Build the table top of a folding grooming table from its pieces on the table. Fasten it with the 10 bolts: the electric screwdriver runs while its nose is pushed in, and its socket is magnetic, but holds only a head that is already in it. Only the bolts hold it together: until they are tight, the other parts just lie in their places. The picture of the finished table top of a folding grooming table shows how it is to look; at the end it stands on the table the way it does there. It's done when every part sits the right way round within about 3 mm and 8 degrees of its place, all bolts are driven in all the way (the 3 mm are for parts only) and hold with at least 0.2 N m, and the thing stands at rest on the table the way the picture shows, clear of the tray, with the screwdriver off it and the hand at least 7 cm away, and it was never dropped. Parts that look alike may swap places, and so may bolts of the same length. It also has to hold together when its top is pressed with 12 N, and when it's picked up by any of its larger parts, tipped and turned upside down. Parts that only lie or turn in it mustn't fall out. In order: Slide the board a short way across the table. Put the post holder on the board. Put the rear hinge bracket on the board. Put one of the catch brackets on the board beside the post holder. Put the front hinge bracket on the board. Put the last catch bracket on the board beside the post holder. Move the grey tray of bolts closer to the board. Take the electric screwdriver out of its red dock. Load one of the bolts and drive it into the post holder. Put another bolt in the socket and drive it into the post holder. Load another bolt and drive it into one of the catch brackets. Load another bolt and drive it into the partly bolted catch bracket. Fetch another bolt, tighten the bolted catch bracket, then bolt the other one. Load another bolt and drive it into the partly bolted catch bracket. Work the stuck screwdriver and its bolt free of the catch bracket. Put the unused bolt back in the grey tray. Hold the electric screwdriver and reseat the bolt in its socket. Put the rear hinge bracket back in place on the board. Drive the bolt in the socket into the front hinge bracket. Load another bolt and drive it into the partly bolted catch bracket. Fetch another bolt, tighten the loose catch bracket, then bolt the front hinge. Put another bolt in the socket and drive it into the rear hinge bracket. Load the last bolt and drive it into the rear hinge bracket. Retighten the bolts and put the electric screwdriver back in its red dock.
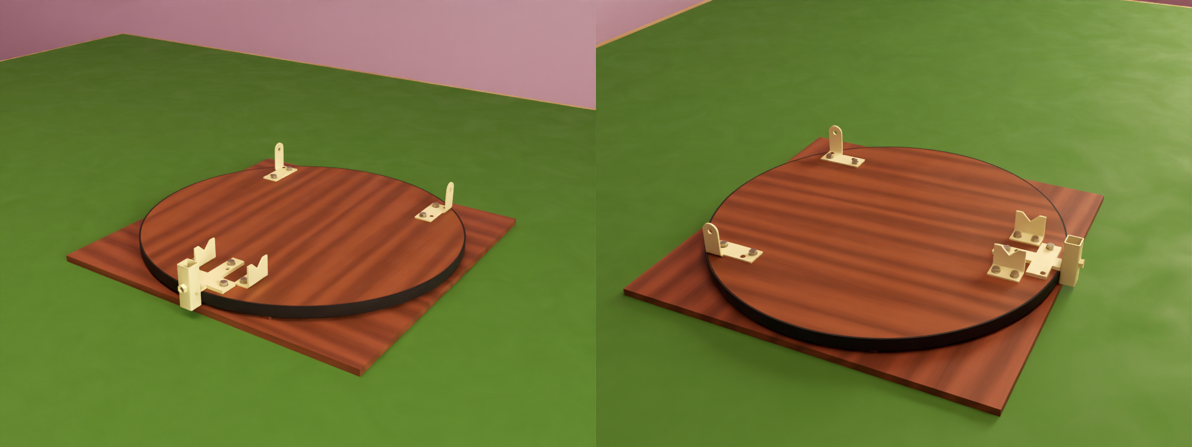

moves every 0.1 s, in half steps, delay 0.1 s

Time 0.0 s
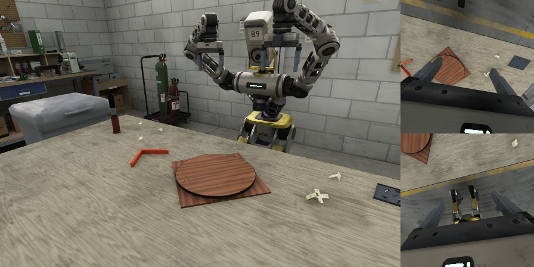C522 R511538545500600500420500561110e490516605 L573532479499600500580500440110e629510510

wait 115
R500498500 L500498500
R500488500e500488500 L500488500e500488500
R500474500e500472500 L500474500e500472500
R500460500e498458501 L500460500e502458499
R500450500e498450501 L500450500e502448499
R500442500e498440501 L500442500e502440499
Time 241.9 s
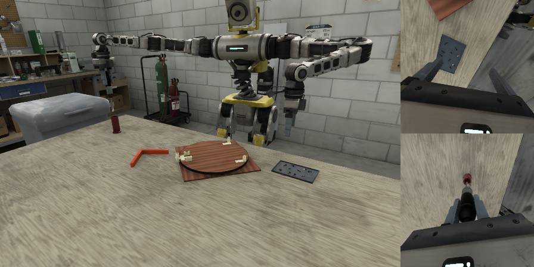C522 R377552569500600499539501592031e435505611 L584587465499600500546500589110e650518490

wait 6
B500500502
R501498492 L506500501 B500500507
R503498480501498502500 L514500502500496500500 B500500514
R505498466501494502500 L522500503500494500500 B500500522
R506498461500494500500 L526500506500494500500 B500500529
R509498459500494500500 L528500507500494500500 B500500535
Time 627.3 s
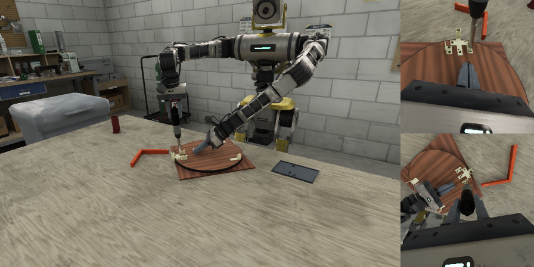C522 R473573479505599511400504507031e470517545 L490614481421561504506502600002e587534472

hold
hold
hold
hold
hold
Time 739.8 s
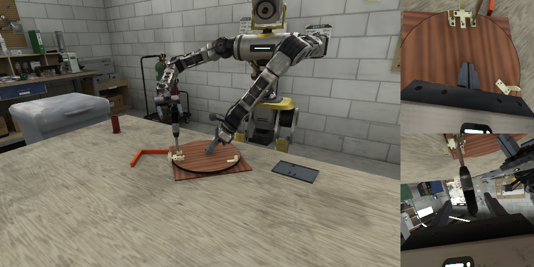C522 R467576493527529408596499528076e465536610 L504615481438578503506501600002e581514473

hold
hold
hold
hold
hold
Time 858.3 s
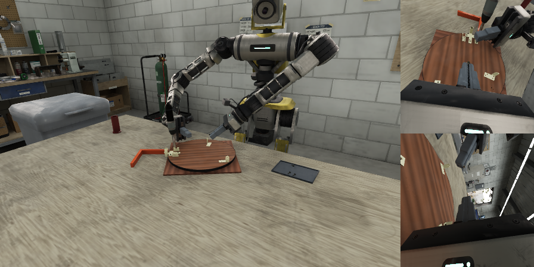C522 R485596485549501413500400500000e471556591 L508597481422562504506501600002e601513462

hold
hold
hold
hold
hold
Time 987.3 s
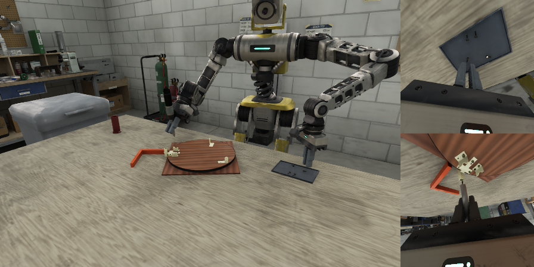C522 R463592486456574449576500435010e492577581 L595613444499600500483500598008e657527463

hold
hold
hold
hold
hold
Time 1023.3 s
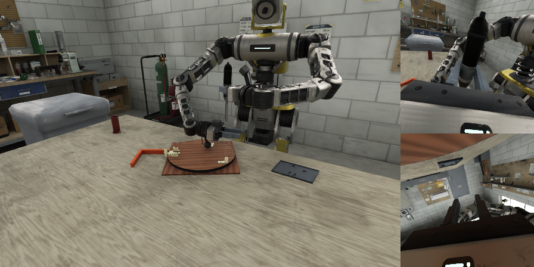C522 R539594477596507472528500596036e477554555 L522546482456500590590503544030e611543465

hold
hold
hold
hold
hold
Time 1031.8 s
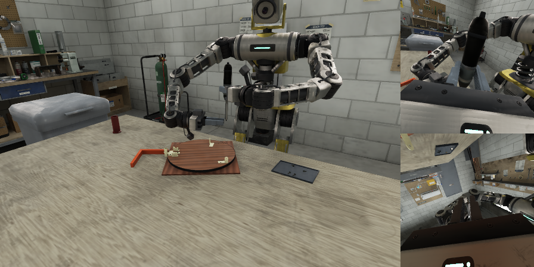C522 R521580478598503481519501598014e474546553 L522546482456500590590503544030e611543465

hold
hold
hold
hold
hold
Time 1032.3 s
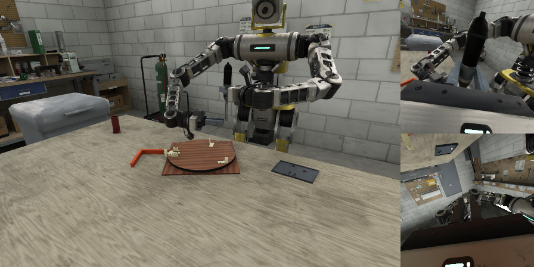C522 R521580478598503481519501598014e474546553 L522546482456500590590503544030e611543465

hold
hold
hold
hold
hold
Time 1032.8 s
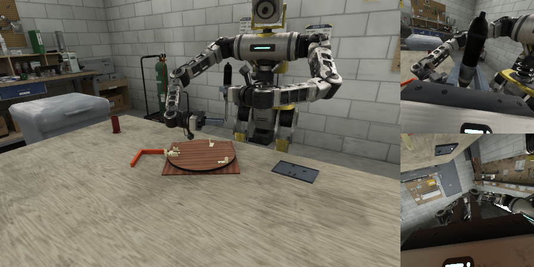C522 R521580478598503481519501598014e474546553 L522546482456500590590503544030e611543465

hold
hold
hold
hold
hold
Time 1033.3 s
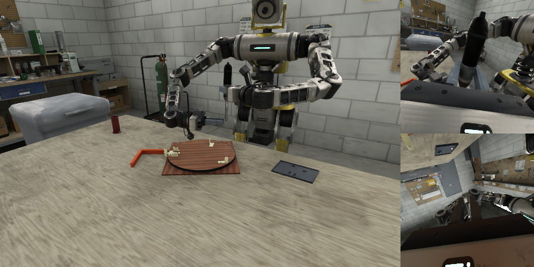C522 R521580478598503481519501598014e474546553 L522546482456500590590503544030e611543465

hold
hold
hold
hold
hold
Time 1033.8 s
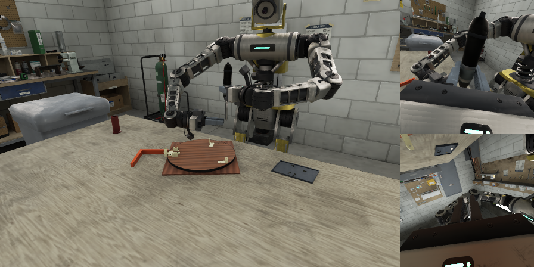C522 R521580478598503481519501598014e474546553 L522546482456500590590503544030e611543465

hold
hold
hold
hold
hold
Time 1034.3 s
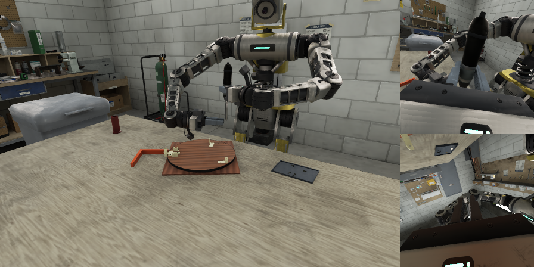C522 R521580478598503481519501598014e474546553 L522546482456500590590503544030e611543465

hold
hold
hold
hold
hold
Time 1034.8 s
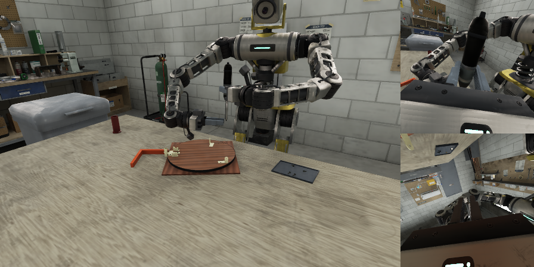C522 R521580478598503481519501598014e474546553 L522546482456500590590503544030e611543465

hold
hold
hold
hold
R502500499
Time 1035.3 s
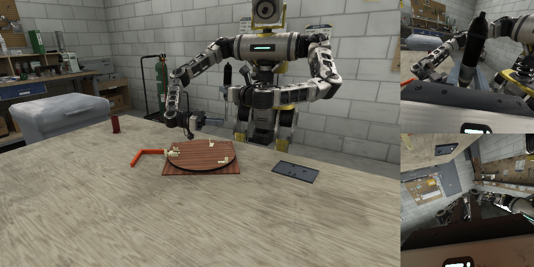C522 R521580478598503481519501598014e474546553 L522546482456500590590503544030e611543465

R504500499500500500503
R507500500
R510500500500500500494
R512498499
R512498496
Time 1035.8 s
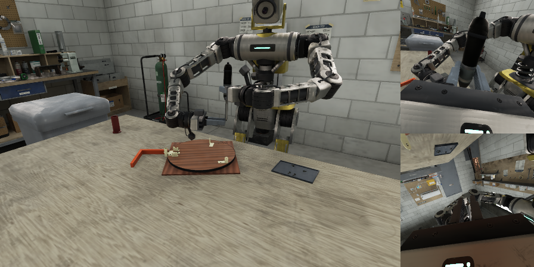C522 R523580478598503481519501598011e474546553 L522546482456500590590503544030e611543465

R512500496
R510500497
R507500500
hold
hold
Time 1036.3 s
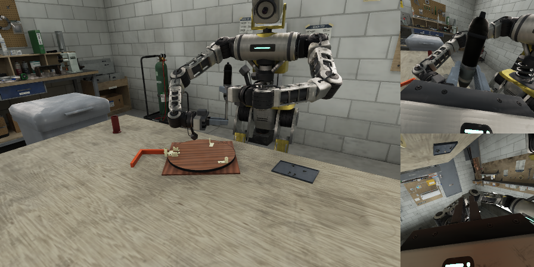C522 R525580477598503481519501598011e474547553 L522546482456500590590503544030e611543465

R500500500500500500503
hold
R502498499500500500494
hold
hold
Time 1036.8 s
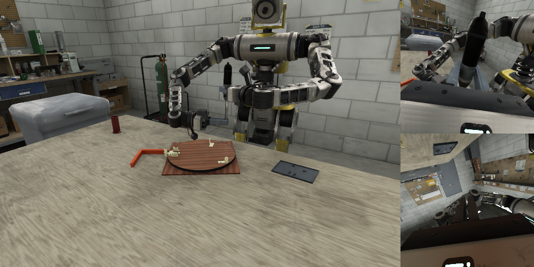C522 R525580477598503481519501598006e474547553 L522546482456500590590503544030e611543465

R500500500
R500500500500500500494
hold
hold
hold
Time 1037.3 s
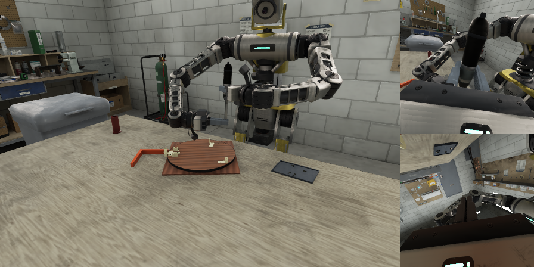C522 R525580477598504481519500598002e474547553 L522546482456500590590504544030e611543465

R500496500500500500500
hold
hold
hold
hold
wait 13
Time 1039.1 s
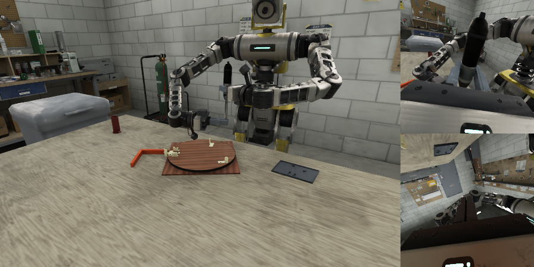C522 R525580477598504481519500598002e474546553 L522546482456500590590504544030e611543465

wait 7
R500498500
hold
R500500497
hold
R499498496
hold
hold
hold
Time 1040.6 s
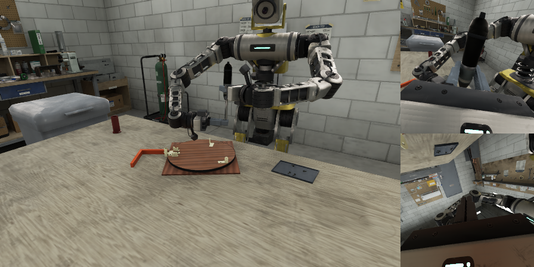C522 R525580477598504481519500598002e475547552 L522546481456500590590504544030e611543465

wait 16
R500500500
hold
R500502500
R499502498
R500502500
R500502500
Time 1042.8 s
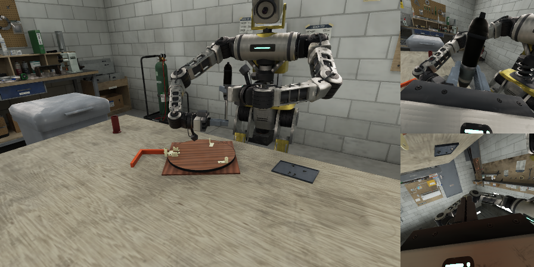C522 R525581477598504481519501598002e475547552 L522546481455501590589504544030e611543465

R500502500
hold
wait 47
R499502498
hold
R498504501
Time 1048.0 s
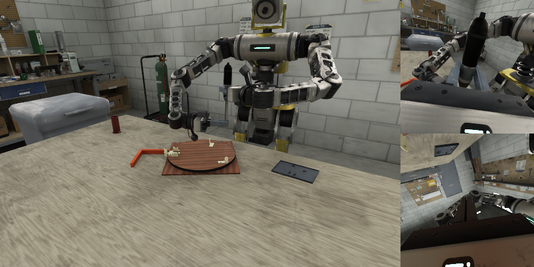C522 R526581476598504481519501598002e475547551 L522547481456501590590504544030e611543465

hold
R498506501
hold
R498506501
R498506501
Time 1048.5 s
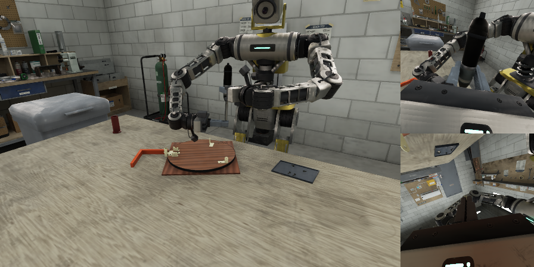C522 R526581476598503481519501598002e475548551 L522547482456501590590504544030e611543465

hold
hold
hold
R501502502
hold
hold
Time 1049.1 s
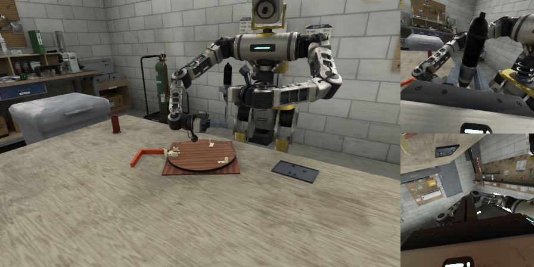C522 R525582477598504481519500598002e476548551 L522546482456500590590503544030e611543465

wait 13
R501500502
R501502502
hold
R500504500
hold
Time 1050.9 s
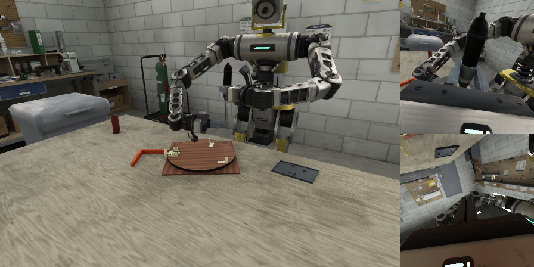C522 R525583477598504481519500598002e476548551 L522546482456500590590503544030e611543465

R500504500
hold
hold
hold
hold
R500500500
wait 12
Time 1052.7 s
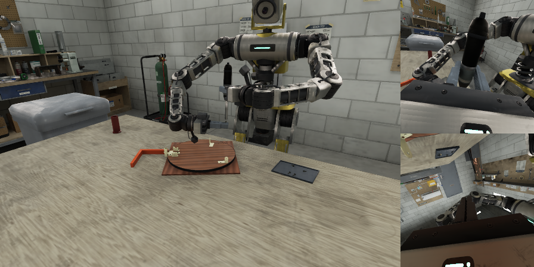C522 R525583477598504481519500598002e476548551 L522546482456500590590503544030e611543465

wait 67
R500498500
R500496500
R498492501
R500490503
R500490503
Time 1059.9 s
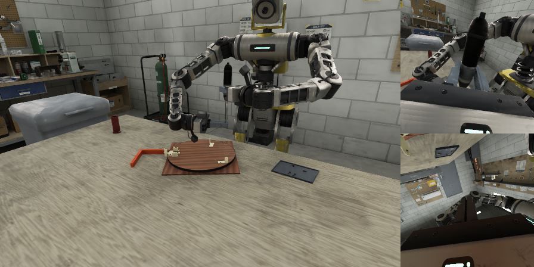C522 R525582477598504481519500598002e476548551 L522546482456500590590503544030e611543465

R498492501
R499490498
R500488497
R500484497
R500484500
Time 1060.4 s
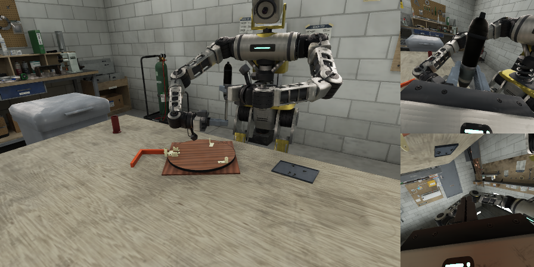C522 R525581477598505481519500598002e474547552 L522546482456500590590504544030e611543465

R500486500
hold
R500494500
R500496500
R500500500
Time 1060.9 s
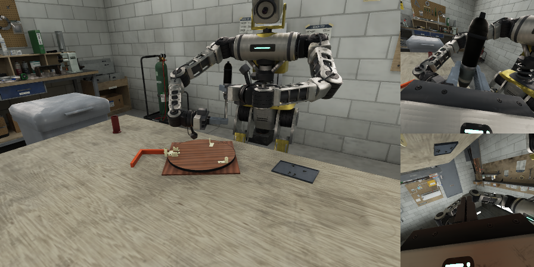C522 R525579477598504481519500598002e474546553 L522545482456500590590504544030e611543465

R500502500
R500504500
hold
R500502500
hold
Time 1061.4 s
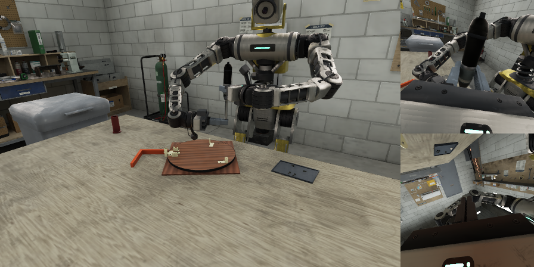C522 R525580477598504481519501598002e474547552 L522546482456500590590504544030e611543465

hold
hold
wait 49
R500500500500500500515
R498500501500500500506
hold
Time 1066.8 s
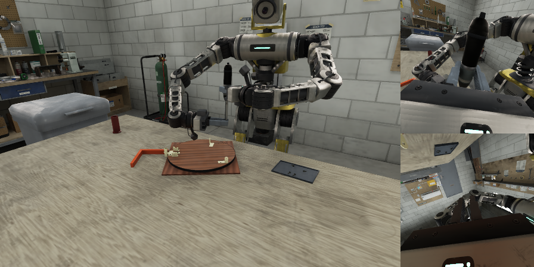C522 R525580477598504481519501598017e474547552 L522547482456501590590503544030e611543465

hold
R500502500500500500507
hold
R503502500
Re499496496
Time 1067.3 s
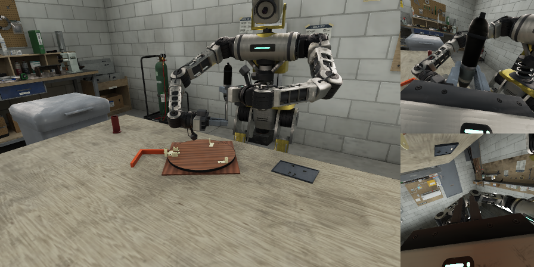C522 R525580477598504481519501598012e474547552 L522547482456501590590503544030e611543465

R503504500
R500508500
R500512500500500500505
R500518500
R502522499500500500497
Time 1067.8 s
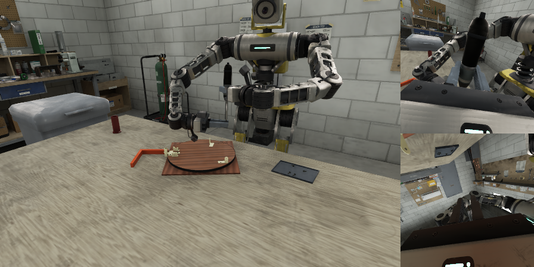C522 R525582477598504481519501598017e475547552 L522546482456500590590503544030e611543465

R506526498
R509528499
R512528499
R517526500500500500505
R520524500500502500500
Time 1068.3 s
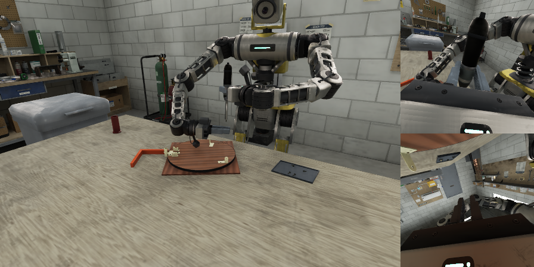C522 R527590477598504481519501598018e479551549 L522546482456500590590503544030e611543465

R523520501501504502508
R530512503500506503500
R531508505500506503506
R531504505501506504500
R528504504502506503503
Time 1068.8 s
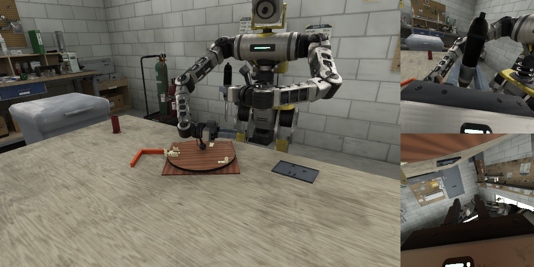C522 R535593477597506477523501597033e480554551 L522546482456500590590503544030e611543465

R521504505501504502500
R512502503
R506500501
hold
hold
hold
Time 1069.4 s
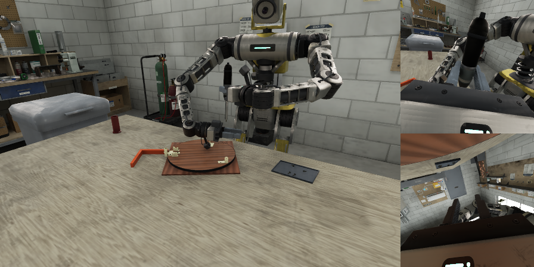C522 R539594478597507475525501597036e478554554 L522546482456500590590503544030e611543465

hold
hold
hold
hold
hold
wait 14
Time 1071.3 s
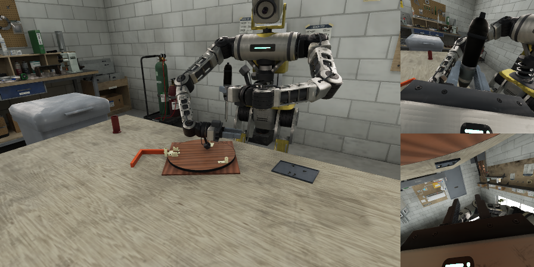C522 R539594478597507475525501597036e478554554 L522546482456500590590503544030e611543465

hold
hold
hold
hold
hold
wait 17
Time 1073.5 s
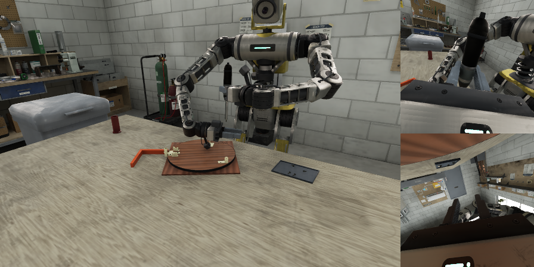C522 R539594478597507475525501597036e478554554 L522546482456500590590503544030e611543465

hold
R498500501
R492496503
R484492505e486488505
R470486507
R461482511 L505498496
R453480514 L514496492
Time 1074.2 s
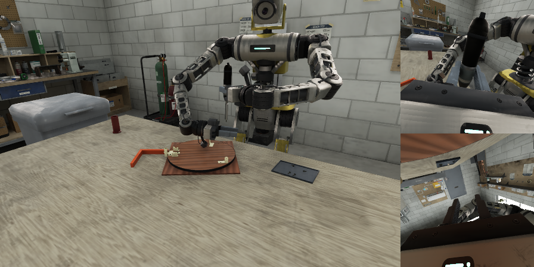C522 R534592479597507475525500597036e476552555 L522546482456500590590503544030e611544465

R452480515 L527496486
R454480511 L542496479
R460484509 L553498471
R472488506 L558498465
R482492503 L560500464
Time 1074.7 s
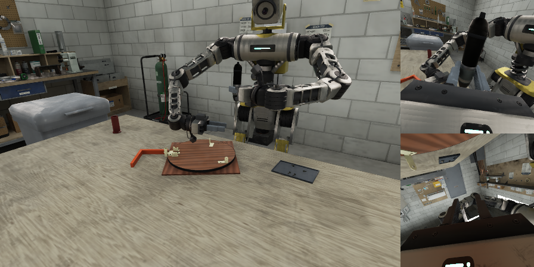C522 R522587482597507475525501597036e472549559 L532546476455501590589503545030e618544463

R492496503 L561500465
R498500504500500503500 L560502466e538490495
R496502505497500512500 L561502468
R493504508495498524500 L561500468
R489508515492496536500 L560500466
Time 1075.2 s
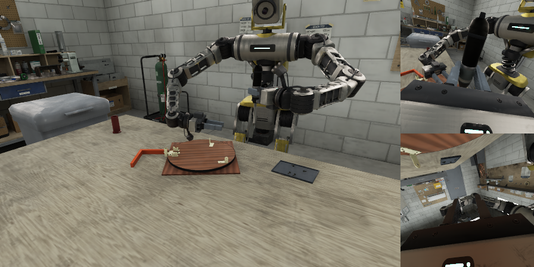C522 R520587483596513475525504597036e470547560 L549546467456501590590503544030e629542462

R484510519490494547500 L554498468
R479510523488492555500e470434520 L541498475
R477510522488488558500 L528498484
R475510523489484560500 L516500491
R476510525492482560500 L508500497
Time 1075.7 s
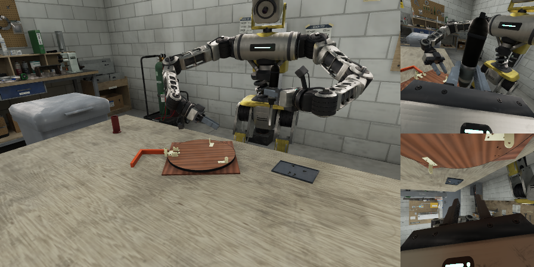C522 R515589489582553479511522597036e463533566 L560546460456500590590503544030e635540462

R473506524494482559500
R473506524495480558500
R474506526497476557500
R474506526500474557500
R472504526501474556500e509442471
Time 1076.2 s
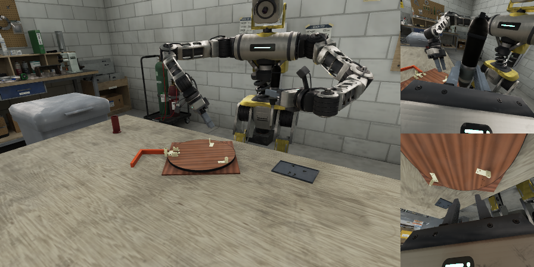C522 R509591495547587488479524595036e460517565 L561546460456500590590503544030e635540462

R470502524504474554500 Le499500498
R472500523507474550500e517456465
R475502520506478542500
R482498513505484531500
R490500510504492519500
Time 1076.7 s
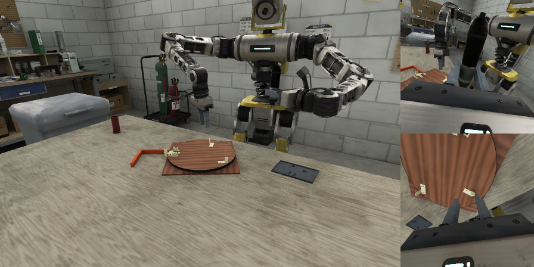C522 R502591501506600497451505587036e464505558 L561546460456500590590503544030e636541462

hold
hold
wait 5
R500500500500498500500
hold
hold
